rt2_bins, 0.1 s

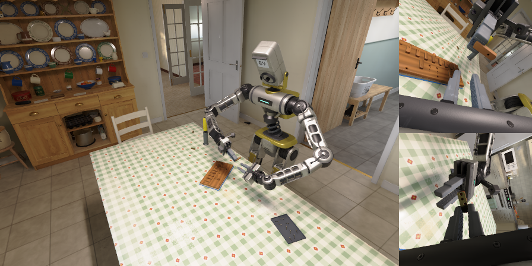R 437 104 206, -1 92 -40, 17 39 90, 11. L 410 130 152, 0 -99 -13, -86 -6 50, 19. Base. Camera 1138 885 936, -46 -76 -47, -84 54 -5

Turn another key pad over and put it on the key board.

0 130 132 130 132 120 131 254 129 135 132 115 159 128 210 128 128 128
